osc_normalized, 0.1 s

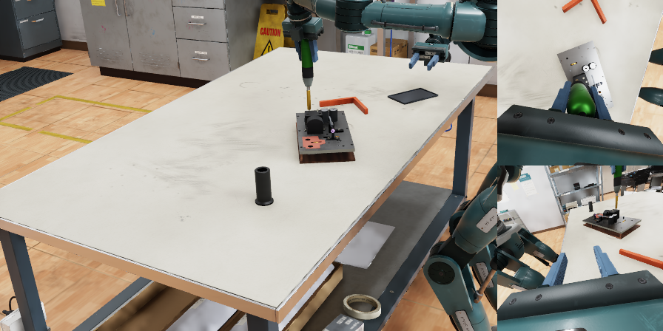R 374 -313 144, 2 98 -21, 100 -2 1, 51. L 594 65 257, -3 -26 -96, -100 7 1, 34. Base. Camera -252 1719 776, 50 -76 -42, -85 -52 -7

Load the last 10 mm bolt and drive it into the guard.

[0.000, 0.000, 0.000, 0.000, 0.000, 0.000, 0.08, -0.006, 0.000, -0.004, 0.000, 0.000, 0.000, 1.00, 0.000, 0.000, 0.000]
